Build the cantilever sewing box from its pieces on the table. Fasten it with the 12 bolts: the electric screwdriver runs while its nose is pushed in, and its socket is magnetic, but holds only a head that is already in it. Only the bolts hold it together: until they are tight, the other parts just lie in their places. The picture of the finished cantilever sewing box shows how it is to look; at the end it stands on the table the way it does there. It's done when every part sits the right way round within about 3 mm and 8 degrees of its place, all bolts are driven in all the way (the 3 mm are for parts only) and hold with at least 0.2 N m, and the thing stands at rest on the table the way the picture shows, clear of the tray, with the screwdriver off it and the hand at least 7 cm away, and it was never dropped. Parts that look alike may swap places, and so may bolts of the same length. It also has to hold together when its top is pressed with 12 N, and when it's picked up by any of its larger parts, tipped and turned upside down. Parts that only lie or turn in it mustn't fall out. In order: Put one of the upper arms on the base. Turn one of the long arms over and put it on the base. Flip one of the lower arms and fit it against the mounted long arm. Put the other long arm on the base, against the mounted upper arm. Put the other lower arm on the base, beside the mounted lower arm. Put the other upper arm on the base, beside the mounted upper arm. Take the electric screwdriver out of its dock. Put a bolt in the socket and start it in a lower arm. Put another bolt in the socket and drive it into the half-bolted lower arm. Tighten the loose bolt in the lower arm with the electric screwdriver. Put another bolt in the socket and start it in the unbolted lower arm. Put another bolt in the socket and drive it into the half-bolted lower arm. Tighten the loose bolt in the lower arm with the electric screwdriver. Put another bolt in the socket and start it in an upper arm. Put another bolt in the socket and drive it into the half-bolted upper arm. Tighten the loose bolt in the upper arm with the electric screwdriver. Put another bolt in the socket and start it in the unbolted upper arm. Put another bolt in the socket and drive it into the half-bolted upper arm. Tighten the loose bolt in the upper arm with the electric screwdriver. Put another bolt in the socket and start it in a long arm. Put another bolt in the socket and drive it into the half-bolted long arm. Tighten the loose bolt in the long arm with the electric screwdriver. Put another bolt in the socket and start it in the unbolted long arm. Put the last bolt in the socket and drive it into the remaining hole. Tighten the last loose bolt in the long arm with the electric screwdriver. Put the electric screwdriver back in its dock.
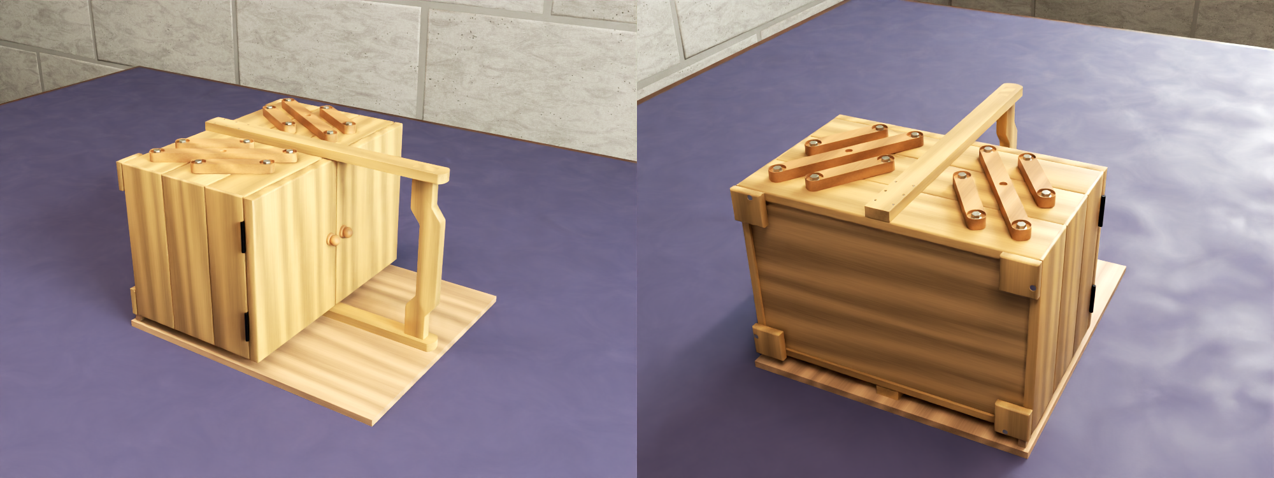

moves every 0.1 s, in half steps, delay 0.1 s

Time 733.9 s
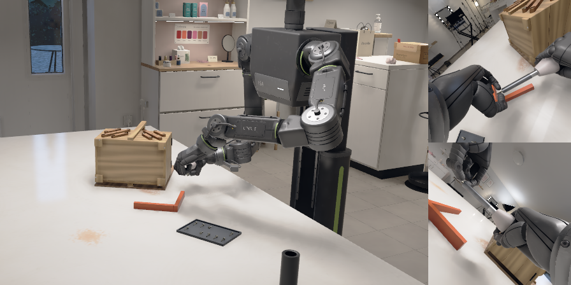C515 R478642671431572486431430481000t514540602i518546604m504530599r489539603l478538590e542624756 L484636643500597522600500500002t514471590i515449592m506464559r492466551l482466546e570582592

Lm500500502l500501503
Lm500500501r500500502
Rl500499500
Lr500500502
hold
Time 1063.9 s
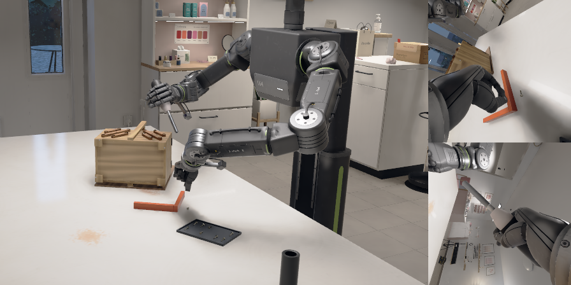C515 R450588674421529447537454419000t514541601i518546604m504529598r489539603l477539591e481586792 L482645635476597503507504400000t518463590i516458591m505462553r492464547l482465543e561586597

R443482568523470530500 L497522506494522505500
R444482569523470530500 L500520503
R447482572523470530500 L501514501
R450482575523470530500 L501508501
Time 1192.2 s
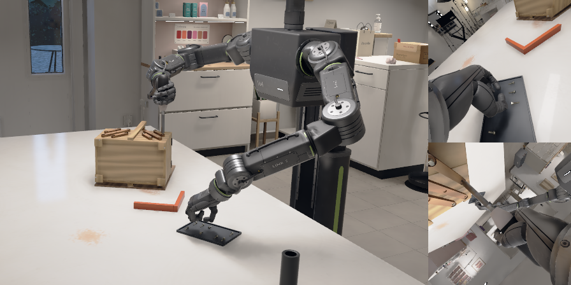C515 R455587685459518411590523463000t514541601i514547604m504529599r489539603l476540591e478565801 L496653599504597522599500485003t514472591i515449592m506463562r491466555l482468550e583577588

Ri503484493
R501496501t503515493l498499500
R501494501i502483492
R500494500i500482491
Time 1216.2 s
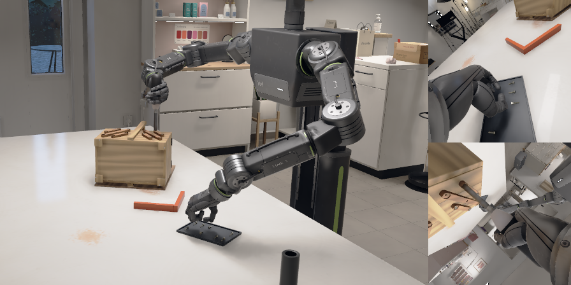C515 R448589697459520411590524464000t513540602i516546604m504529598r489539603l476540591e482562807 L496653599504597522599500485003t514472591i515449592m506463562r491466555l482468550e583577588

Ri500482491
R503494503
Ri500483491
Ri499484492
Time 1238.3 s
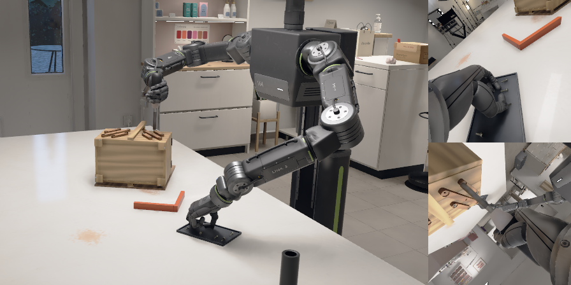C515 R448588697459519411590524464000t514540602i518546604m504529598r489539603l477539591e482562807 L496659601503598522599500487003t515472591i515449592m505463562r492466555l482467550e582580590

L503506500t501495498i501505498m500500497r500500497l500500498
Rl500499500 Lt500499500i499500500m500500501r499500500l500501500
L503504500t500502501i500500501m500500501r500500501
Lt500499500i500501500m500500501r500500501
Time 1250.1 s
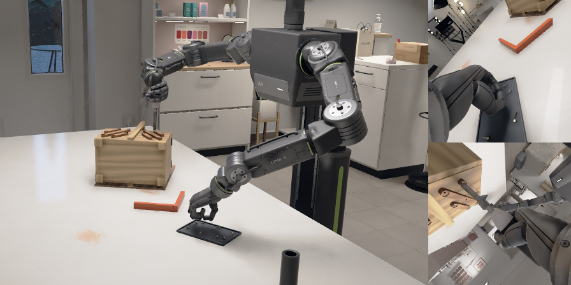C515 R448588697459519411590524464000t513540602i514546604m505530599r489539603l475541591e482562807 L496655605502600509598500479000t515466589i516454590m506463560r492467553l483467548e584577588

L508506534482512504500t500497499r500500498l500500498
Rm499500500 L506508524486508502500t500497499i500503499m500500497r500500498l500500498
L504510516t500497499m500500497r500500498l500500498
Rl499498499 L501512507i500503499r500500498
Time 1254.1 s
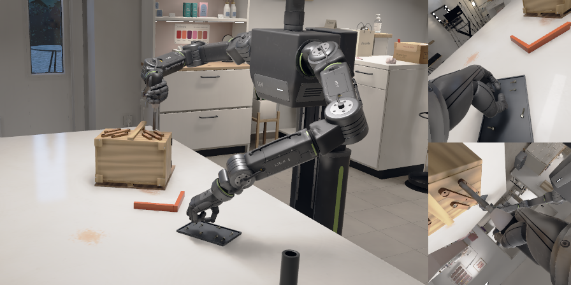C515 R448588697459519411590524464000t513541601i518546604m504529598r489539603l477539590e482562807 L496653598502598522600500494003t514472590i515449592m505463562r492466555l482467550e585576588

Ri499485493
hold
Ri495488495l501498500
Ri497486494
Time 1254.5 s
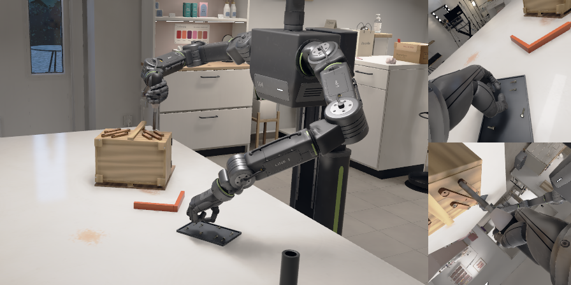C515 R448588697459519411590524464000t513540601i519545604m504529598r489539603l477539590e482562807 L496653598502598522600500494002t514472590i515449592m505464563r492466555l482467550e585576588

hold
Ri498485493
hold
Ri500484492
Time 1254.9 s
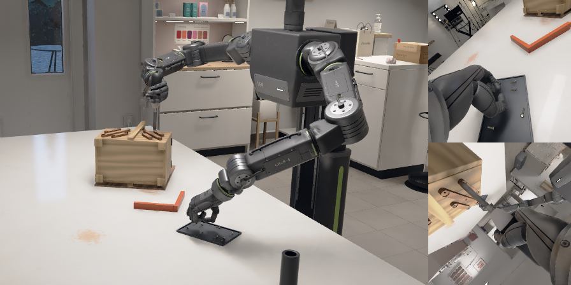C515 R448588697459519411590524464000t513540602i514546604m504529598r489539603l476539591e482562807 L496653598502598522600500494002t514472590i515449592m505464563r492466555l482467550e585576588

Rt504518491m500500501l501498499
hold
Rt503517492i498486493l501498499
Rt503516493m500499499
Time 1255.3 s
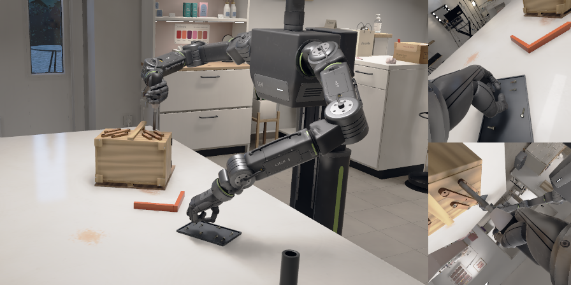C515 R448588697459519411590524464000t514541601i519545604m504529599r489539603l477539590e482562807 L496653598502598522600500494002t514472590i515449592m505464563r492466555l482467550e585576588

hold
Rt504517492i500484493l500499500
hold
hold
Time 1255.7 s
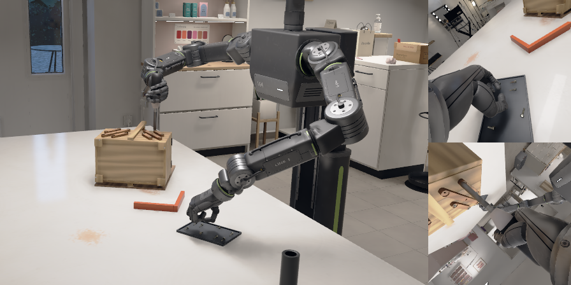C515 R448588697459519411590524464000t514540602i518546604m504529599r489539603l477539591e482562807 L496653598502598522600500494002t514472590i515449592m505464563r492466555l482467550e585576588

hold
Rt503516492l501498499
hold
hold
hold
Rt503515493
hold
hold
Ri498484492
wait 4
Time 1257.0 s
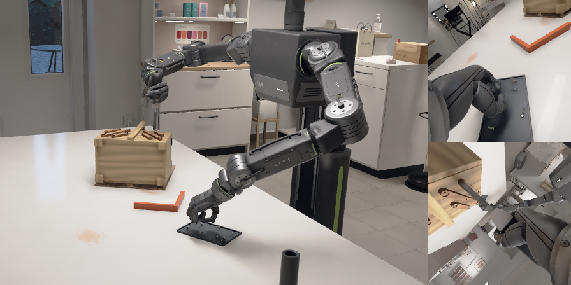C515 R448588697459519411590524464000t514540601i517546604m504529599r489539603l477539590e482562807 L496653598502598522600500494002t514472590i515449592m505464563r492466555l482467550e585576588

L501500501
L501500504
L501502507
L501504510
L501506510
Rl500499500 L500506511
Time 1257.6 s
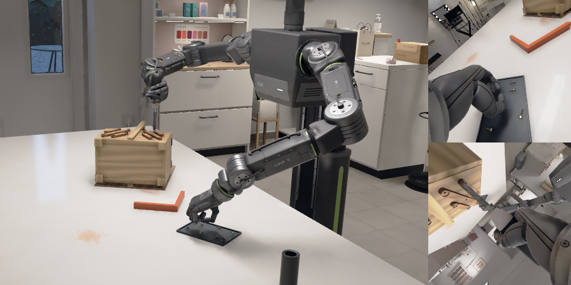C515 R448588697459519411590524464000t514540601i517546604m504529599r489539603l477539590e482562807 L496654599502598522600500494002t514472590i515449592m505464563r492466555l482467550e584577588

L501504513
L503498500
hold
hold
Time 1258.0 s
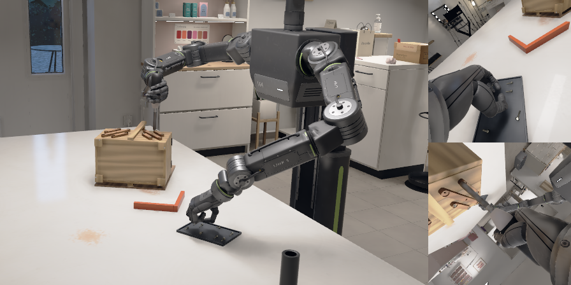C515 R448588697459519411590524464000t514540601i517546604m504529599r489539603l476539591e482562807 L496654599502598522600500494002t514472590i515449592m505464563r492466555l482467550e584577588

hold
hold
Rl501498499
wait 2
Rm501499499
Rl500499500 L500502500
L500506500
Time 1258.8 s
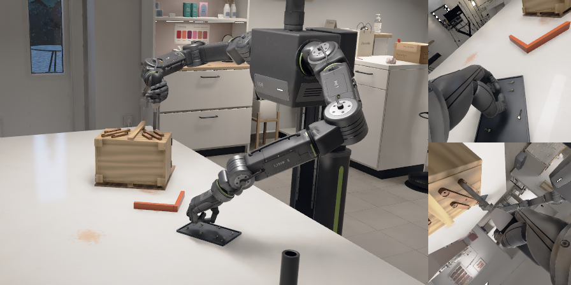C515 R448588697459519411590524464000t514540601i517546604m505529598r489539603l477539590e482562807 L496654599502598522600500494002t514472590i515449592m505464563r492466555l482467550e584577588

Rm500499499 L503510500
L503512500
Rl501498499 L501496501
hold
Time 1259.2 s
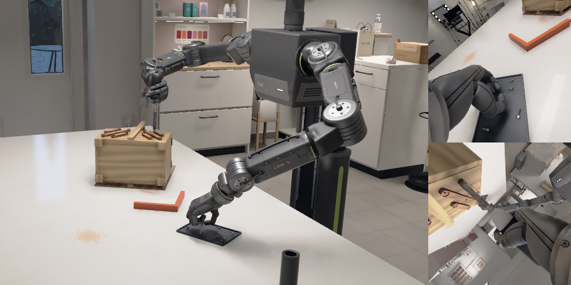C515 R448588697459519411590524464000t514540601i517546604m505529598r489539603l476539591e482562807 L496656599502598522600500494002t514472590i515449592m505464563r492466555l482467550e584578588

Rm500499500
L503496500
hold
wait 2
Rm500499499 L503500500
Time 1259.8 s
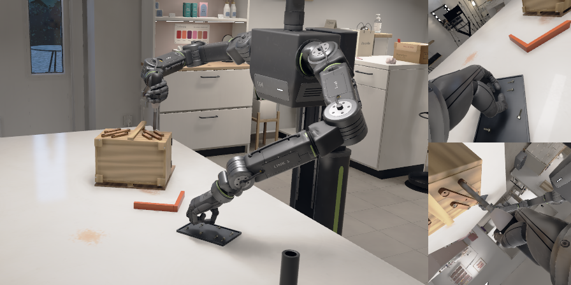C515 R448588697459519411590524464000t514540601i517546604m505529598r489539603l477539590e482562807 L496655599502598522600500494002t514472590i515449592m505464563r492466555l482467550e584577588

L501504501
Rl500499500 L501506501
L501508501
L501510501
L501510501
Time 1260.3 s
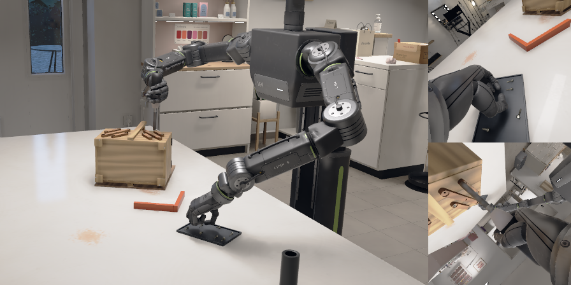C515 R448588697459519411590524464000t514540601i517546604m505529598r489539603l476539591e482562807 L496656599502598522600500494002t514472590i515449592m505464563r492466555l482467550e584578588

L503510500
Rl501498499 L503510500
L503508500
L501506501
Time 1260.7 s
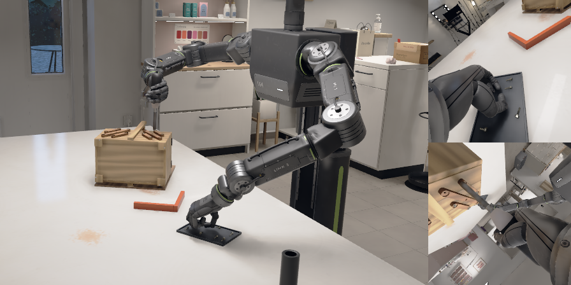C515 R448588697459519411590524464000t514540601i517546604m505529598r489539603l477539591e482562807 L496658599502598522600500494002t514472590i515449592m505464563r492466555l482467550e583579589

hold
L501502501
Rl500499500 L501502501
L501502501
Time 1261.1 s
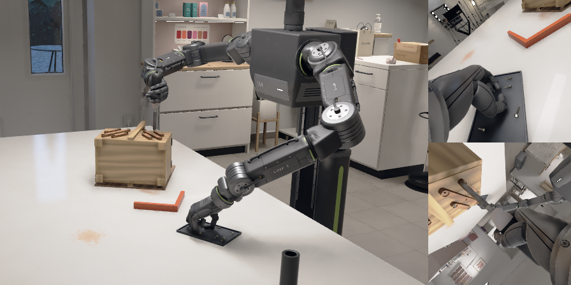C515 R448588697459519411590524464000t514540601i517546604m505529598r489539603l477539590e482562807 L496659599502598522600500494002t514472590i515449592m505464563r492466555l482467550e583579589

L500502500
L501502499
L503502500
Rl501498499 L503504500
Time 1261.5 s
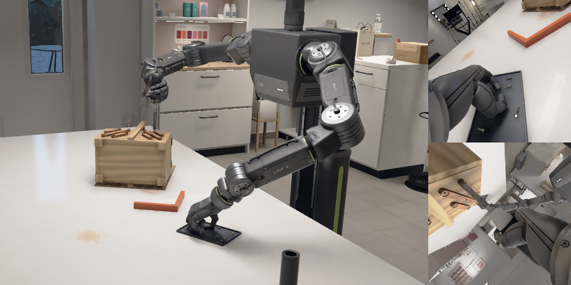C515 R448588697459519411590524464000t514540601i517546604m505529598r489539603l476539591e482562807 L496659599502598522600500494002t515472590i515450592m505464563r492466555l482467550e583580589

hold
L503498500
hold
Lt500501501
Rl500499500 Li499499500
L501500501
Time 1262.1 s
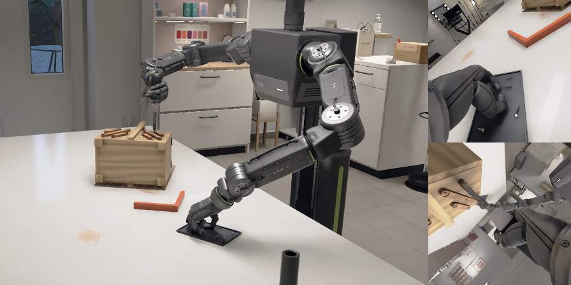C515 R448588697459519411590524464000t514540601i517546604m505529598r489539603l476539591e482562807 L496659599502598522600500494003t515472590i515449592m505464563r492466555l482467550e583580589

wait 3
L501504501t499500501i500501500
Rl501498499 Lt500499499i500502499
Lt501496498i501504498m500500498r500500499l500500499
Lt501494498i501505498m500500497r500500497l500500498
Ri499483492 Ll501500498
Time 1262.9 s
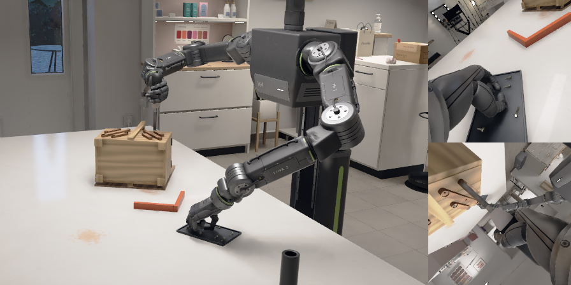C515 R448588697459519411590524464000t514540601i517546604m505529598r489539603l477539590e482562807 L496660599502598522600500494000t515469588i516452590m505464561r492466554l482467549e583580589

Rl500499500 Li500503499m500500497l501500498
Lt500498500i500502500m500500497r500500498l501500498
Lt500498500i500502500r500500498l500500498
Ri497484492l501498499 Lt500498500m500500497r500500498l500500498
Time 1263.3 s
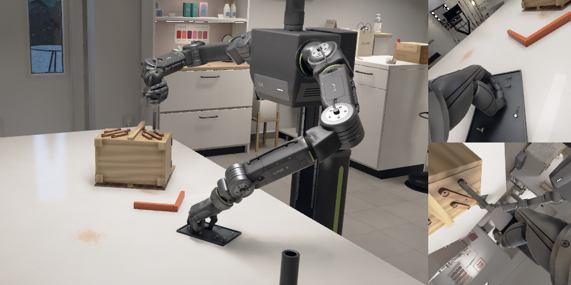C515 R448588697459519411590524464000t514540601i520545604m505529598r489539603l477539591e482562807 L496660599502598522600500494000t516466588i516455589m505464557r492466551l483467546e583580589

Lt500497500i501503500r500500498l500500498
Rm500500501 Lm500500497r500500498
Rt504516493 Lt500497499r500499498l500499498
Rl500499500 Lt500496499i500503499m500499498
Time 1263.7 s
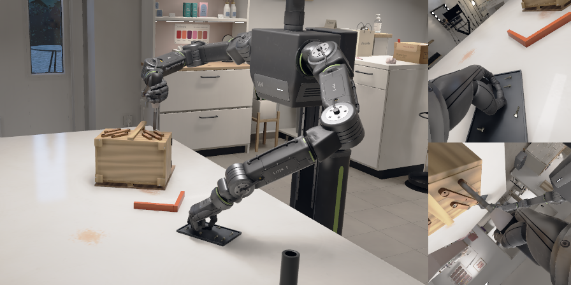C515 R448588697459519411590524464000t513540602i517546604m504529599r489539603l477539590e482562807 L496660599502598522600500494000t516465589i517456590m505464554r492466549l482466544e583580589

Rm500499499
Rt504517492 Lm500499499r500499499l500499499
Li500504498
Lt500496498
L503496500r499499499
L503492500
L503486500
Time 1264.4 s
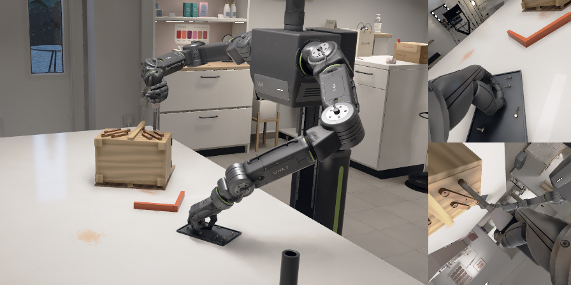C515 R448588697459519411590524464000t513540602i517546604m504529598r489539603l477539591e482562807 L496659599502598522600500494000t515465589i516456591m505463553r491464547l482465543e583580589

L501482501i501504498
L501480501
L503502500
hold
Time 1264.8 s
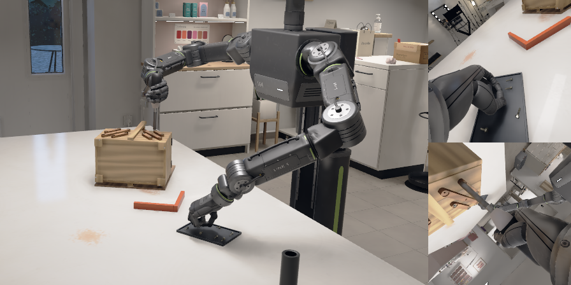C515 R448588697459519411590524464000t513540602i517546604m504529598r489539603l477539591e482562807 L496657599502598522600500494000t515465589i516456591m505463553r491464547l482465543e584579589

hold
L501502501
hold
hold
hold
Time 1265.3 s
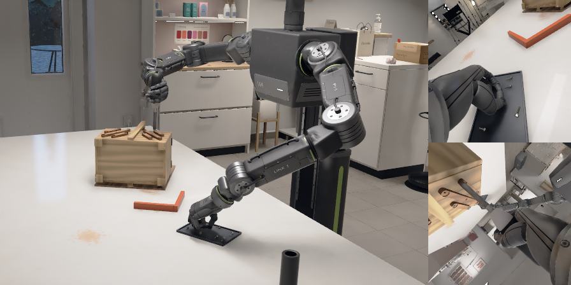C515 R448588697459519411590524464000t513540602i517546604m504529598r489539603l477539591e482562807 L496658599502598522600500494000t515465589i516456591m505463553r491464547l482465543e583579589

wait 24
Lt501495498i501505498
L501496499t501491495i501509495m500500501r500500501l500500501
L502494496t502486491i502513491
L500488492t502489493i501511492m500500502r500500501
L500482489t501495497i500505496m500501505r500500503l500500501
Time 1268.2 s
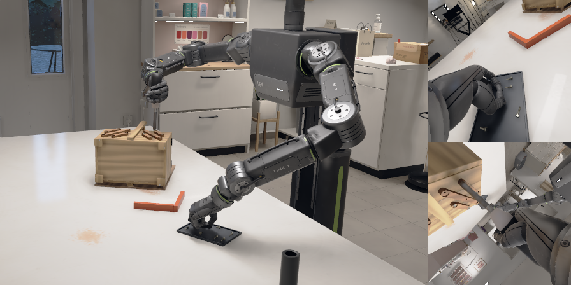C515 R448588697459519411590524464000t513540602i517546604m504529598r489539603l477539591e482562807 L496658598502598522600500494000t514464589i517457591m505463554r491464548l482465544e583579589

L500476486t500505501i499495501m500500505r501503504l500501504
L503474483t500503501i499497501m500500505r500502506l501502506
L502478484t500507502i499493501m500499503
L502482487m500500502
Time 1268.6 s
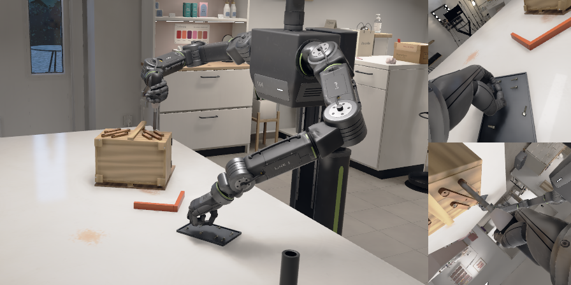C515 R448588697459519411590524464000t513540602i517546604m504529598r489539603l477539591e482562807 L496654596502598522600500494000t514468590i516453592m505463560r492467554l482467549e584577588

Lt500504500m500500502r500500501
L502494496r500500501
hold
Lm500500501
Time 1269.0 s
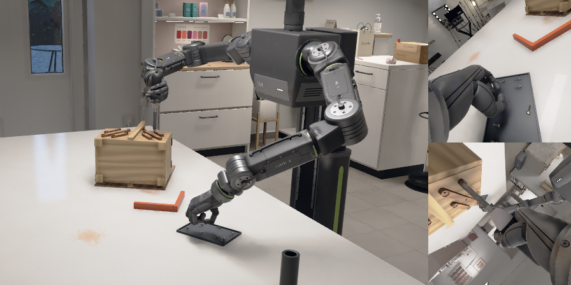C515 R448588697459519411590524464000t513540602i517546604m504529598r489539603l477539591e482562807 L496653595502598522600500494003t514472590i515449592m505463562r492467555l482467550e585577588

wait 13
Rl500498499
hold
hold
hold
Rl499499500
hold
hold
hold
hold
hold
hold
hold
hold
hold
Rl500498499
hold
hold
Rl500499500 L503498506
L501498510500502500500
L500500517500504500500
